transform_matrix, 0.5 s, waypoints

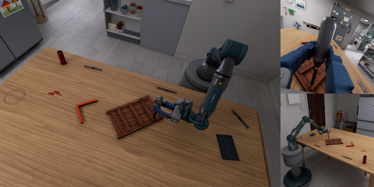R 592 -315 178, -11 -99 0, -99 11 0, 29. Base. Camera 1111 -303 887, -60 -13 -79, -32 94 9
matrix: 0.000 -0.994 -0.114 0.592 0.002 0.114 -0.994 -0.315 1.000 0.000 0.002 0.178; gripper: 0.029
base: 0.000 0.000 0.000

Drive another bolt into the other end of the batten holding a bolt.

matrix: -0.001 -0.994 -0.114 0.593 0.002 0.114 -0.993 -0.313 1.000 -0.001 0.002 0.174; gripper: 0.000
